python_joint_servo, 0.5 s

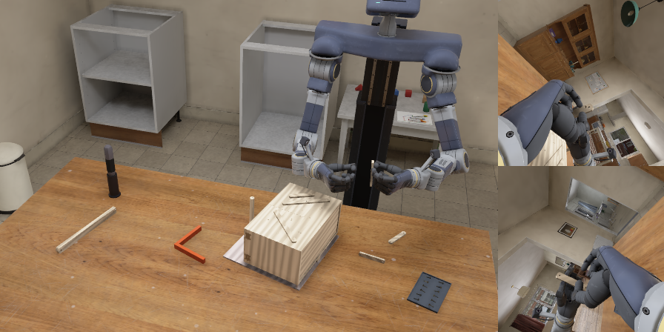R joints 14 24 -21 79 105 -44 13, 584 -9 333, -1 96 28, 100 1 0, 12, tips 17 28 106, 17 66 108, 7 44 74, -10 40 66, -22 39 59. L joints 38 33 -54 83 121 -33 13, 584 29 358, 1 -96 28, -100 -1 0, 4, tips 18 -33 107, 19 -58 109, 6 -45 63, -10 -43 56, -22 -41 51. Torso joints 604. Base. Camera 2016 47 1230, -81 -23 -53, -28 96 2
right.servo_j([0.246, 0.426, -0.371, 1.373, 1.839, -0.774, 0.225])
right.gripper.move(0.012)
right.move_thumb(0.017, 0.028, 0.106)
right.move_index(0.017, 0.066, 0.108)
right.move_middle(0.007, 0.044, 0.074)
right.move_ring(-0.010, 0.040, 0.066)
right.move_little(-0.022, 0.039, 0.059)
left.servo_j([0.661, 0.582, -0.947, 1.445, 2.119, -0.574, 0.229])
left.gripper.move(0.004)
left.move_thumb(0.018, -0.033, 0.107)
left.move_index(0.019, -0.058, 0.109)
left.move_middle(0.006, -0.045, 0.063)
left.move_ring(-0.010, -0.043, 0.056)
left.move_little(-0.022, -0.041, 0.051)
torso.move(0.604)
base.move(0.000, 0.000, 0.000)

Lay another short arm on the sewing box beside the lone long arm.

right.servo_j([0.218, 0.432, -0.370, 1.361, 1.855, -0.757, 0.209])
left.servo_j([0.661, 0.583, -0.946, 1.444, 2.119, -0.576, 0.228])
left.gripper.move(0.001)
left.move_thumb(0.019, -0.043, 0.102)
left.move_index(0.020, -0.048, 0.103)
left.move_middle(0.006, -0.045, 0.062)
left.move_ring(-0.011, -0.043, 0.055)
left.move_little(-0.021, -0.041, 0.051)
